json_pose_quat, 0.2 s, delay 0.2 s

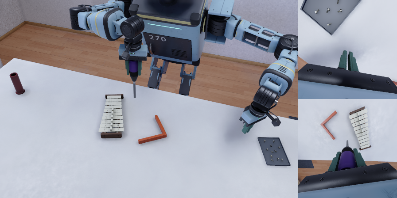R 492 -35 268, 0 -1 -100, 26 -96 1, 38. L 465 473 60, -3 -13 -99, 76 -64 6, 6. Base. Camera 1372 341 965, -70 -25 -67, -33 94 0
{"right": {"position": [0.492, -0.035, 0.268], "rotation": [0.004, 0.991, 0.132, 0.001], "gripper": 0.038}, "left": {"position": [0.465, 0.473, 0.060], "rotation": [0.051, 0.906, 0.419, -0.041], "gripper": 0.006}, "base": [0.000, 0.000, 0.000]}

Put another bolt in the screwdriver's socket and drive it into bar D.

{"right": {"position": [0.491, -0.035, 0.269], "gripper": 0.001}, "left": {"position": [0.463, 0.563, 0.055], "rotation": [0.015, 0.984, 0.177, -0.008], "gripper": 0.008}}
